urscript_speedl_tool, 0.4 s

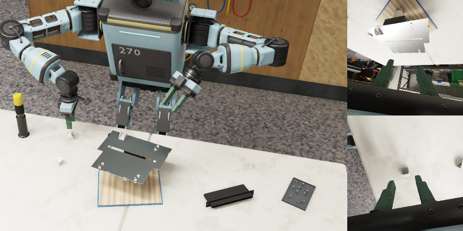R -351 1205 1495, 0 100 0, -6 0 -100, 42. L 58 987 1359, -53 71 -46, 65 0 -76, 48. Base. Camera 1291, 4 60 80, 100 -7 0

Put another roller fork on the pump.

speedl(in_tool([-0.002, 0.000, 0.040, 0.00, 0.00, 0.00]), a=5) # right
rq_move(158) # right
speedl(in_tool([0.000, 0.000, 0.000, 0.00, 0.00, 0.00]), a=5) # left
rq_move(144) # left
set_base([0.000, 0.000, 0.000])
